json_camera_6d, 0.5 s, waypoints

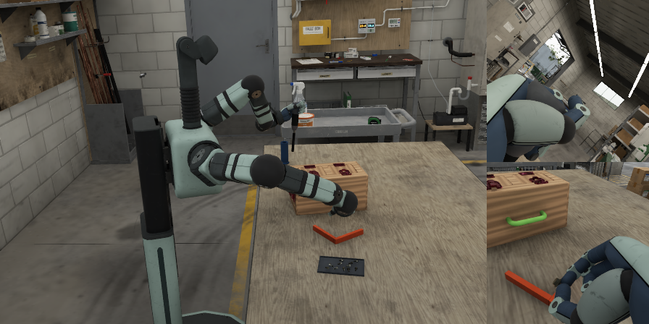R 299 172 1628, -41 51 76, 77 -25 58, 0, tips 15 34 90, 16 45 91, 5 38 53, -8 36 47. L 270 -239 2072, 81 -8 -58, -47 49 -74, 0, tips 32 -51 88, 16 -32 67, 4 -29 64, -7 -24 59. Base. Camera 892, -5 -94 -34
{"right": {"position": [0.299, 0.172, 1.628], "rotation": [-0.487, -0.824, 0.288, 0.774, -0.254, 0.580], "gripper": 0.000, "thumb": [0.015, 0.034, 0.090], "index": [0.016, 0.045, 0.091], "middle": [0.005, 0.038, 0.053], "ring": [-0.008, 0.036, 0.047]}, "left": {"position": [0.270, -0.239, 2.072], "rotation": [-0.341, -0.870, -0.356, -0.472, 0.486, -0.735], "gripper": 0.000, "thumb": [0.032, -0.051, 0.088], "index": [0.016, -0.032, 0.067], "middle": [0.004, -0.029, 0.064], "ring": [-0.007, -0.024, 0.059]}, "base": [0.000, 0.000, 0.000]}

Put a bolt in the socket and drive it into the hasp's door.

{"right": {"position": [0.319, 0.074, 1.658], "rotation": [-0.203, -0.979, 0.031, 0.916, -0.179, 0.360], "gripper": 0.000, "thumb": [0.015, 0.040, 0.087], "index": [0.017, 0.039, 0.087], "middle": [0.005, 0.038, 0.052], "ring": [-0.008, 0.036, 0.047]}, "left": {"position": [0.287, -0.238, 1.949], "rotation": [-0.341, -0.853, -0.397, -0.423, 0.516, -0.745], "gripper": 0.000, "thumb": [0.028, -0.062, 0.081], "index": [0.016, -0.038, 0.043], "middle": [0.005, -0.037, 0.041], "ring": [-0.006, -0.036, 0.038]}, "base": [0.000, 0.000, 0.000]}
